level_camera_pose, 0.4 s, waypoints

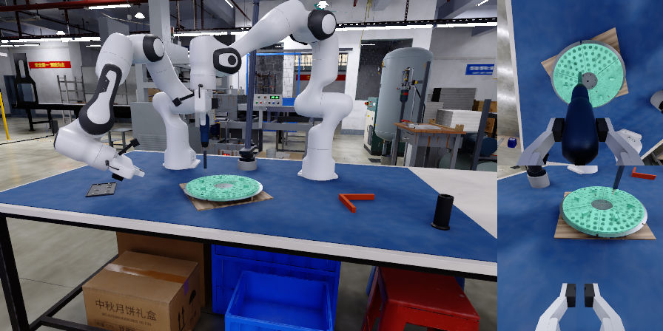R -397 287 1011, 78 51 37, 43 0 -90, 10. L -160 96 1033, 0 100 0, -3 0 100, 36. Camera 380, 0 24 97, 100 -1 0
R401572503578551537543500410010 L460524508500600500497500600036

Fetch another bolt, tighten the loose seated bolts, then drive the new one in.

R392573505558570542559500419010 L482530511501600500497500600027
